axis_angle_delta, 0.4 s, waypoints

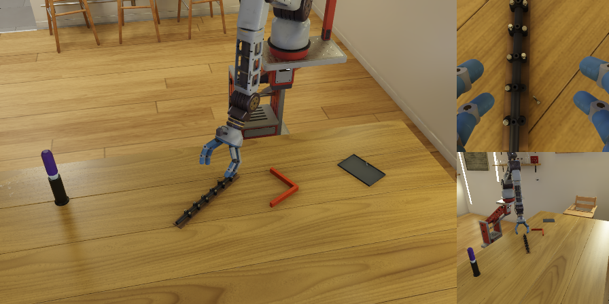R 666 -393 81, 39 -48 -79, -75 -66 2, 87, tips 18 -53 147, 18 51 146, -18 49 146, -18 -48 147. Base. Camera 1803 -614 1125, -75 17 -64, 22 98 1

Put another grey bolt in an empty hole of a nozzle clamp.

position: 0.6 0.0 0.0; rotation: -0.06 -0.30 0.95 25.3; gripper: 5.9; thumb: 0.0 1.2 -0.5; index: 0.0 -1.8 -1.6; middle: 0.0 -1.8 -1.6; ring: 0.0 1.9 -1.7
base: 0.0 0.0 0.0
